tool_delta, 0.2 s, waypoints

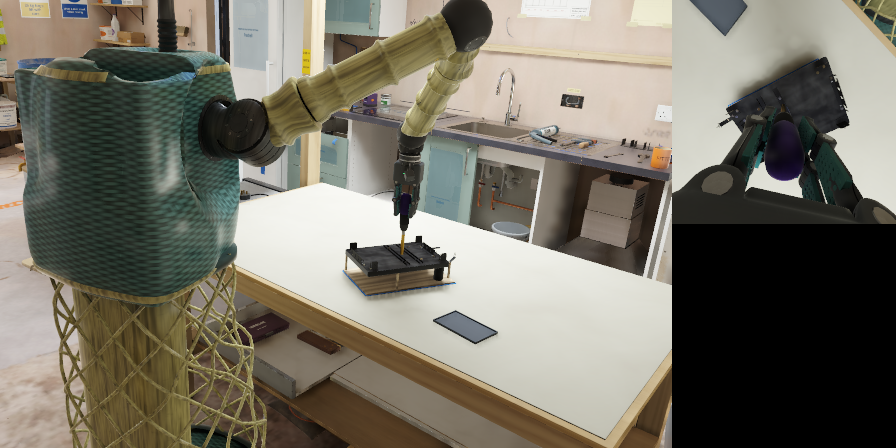R 233 557 1706, 0 100 1, -93 -1 38, 32. Base. Camera 800, 1 34 94, 100 -4 0

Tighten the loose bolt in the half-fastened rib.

R472527493500500500468 B500500500
